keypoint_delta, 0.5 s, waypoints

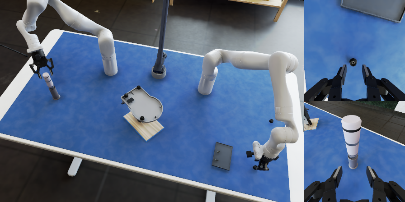R -635 1162 1038, 33 64 -69, -90 0 -44, 58. L 583 1252 509, 0 100 0, 7 0 100, 39. Camera 1309, 1 81 59, 100 -2 0

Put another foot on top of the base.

R500500500500500500500500500 L501531497
